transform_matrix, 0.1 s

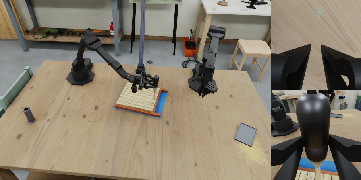R 293 114 171, 3 97 -24, 100 -3 0, 36. L 359 392 152, 2 0 -100, 72 69 1, 17. Camera 1300 84 1005, -74 -7 -66, -10 100 0
right matrix: 0.004 1.000 0.031 0.293 0.244 -0.031 0.969 0.114 0.970 0.004 -0.244 0.171; gripper: 0.036
left matrix: -0.690 0.724 0.018 0.359 0.724 0.690 -0.002 0.392 -0.014 0.012 -1.000 0.152; gripper: 0.017

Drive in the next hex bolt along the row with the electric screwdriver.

right matrix: 0.004 1.000 0.030 0.293 0.243 -0.030 0.969 0.114 0.970 0.003 -0.243 0.171; gripper: 0.032
left matrix: -0.689 0.725 0.016 0.359 0.725 0.689 -0.001 0.392 -0.012 0.011 -1.000 0.152; gripper: 0.016
